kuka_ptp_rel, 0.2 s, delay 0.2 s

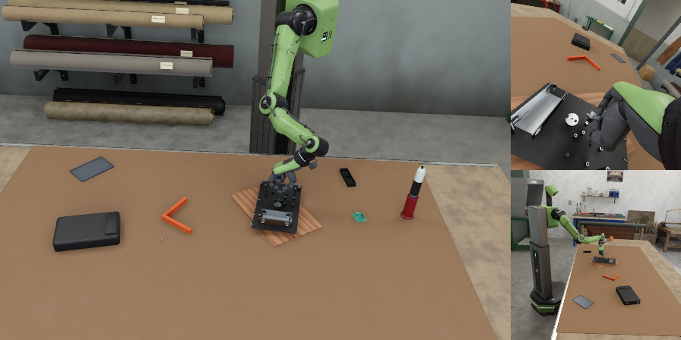R joints 18 37 70 -112 129, 391 -546 841, 6 -13 -99, -83 -56 3, 2, tips 18 35 106, 18 58 108, 6 45 62, -11 43 56. Torso joints 748. Base. Camera 1238 -1615 1953, -54 59 -60, 72 70 4

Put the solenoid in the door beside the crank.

PTP_REL {A1 0.37, A2 -0.62, A3 -2.44, A4 2.01, A5 0.65}
GRIP(0.0)
